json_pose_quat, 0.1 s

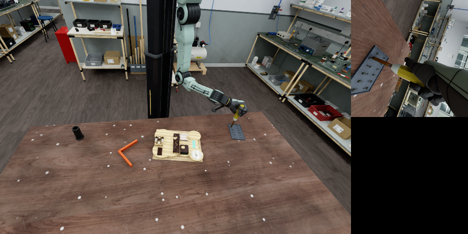R 640 -46 903, 89 -18 -41, 15 98 -10, 0, tips 79 115 95, 28 43 89, 7 39 70, -15 37 60. Base. Camera 618 -985 1592, -35 64 -68, 83 55 9
{"arm": {"position": [0.640, -0.046, 0.903], "rotation": [0.537, 0.037, 0.839, -0.082], "gripper": 0.000, "thumb": [0.079, 0.115, 0.095], "index": [0.028, 0.043, 0.089], "middle": [0.007, 0.039, 0.070], "ring": [-0.015, 0.037, 0.060]}, "base": [0.000, 0.000, 0.000]}

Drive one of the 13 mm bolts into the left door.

{"arm": {"position": [0.640, -0.049, 0.902], "rotation": [0.537, 0.070, 0.835, -0.102], "thumb": [0.079, 0.114, 0.096], "index": [0.028, 0.043, 0.085], "middle": [0.006, 0.042, 0.068], "ring": [-0.016, 0.042, 0.058]}}
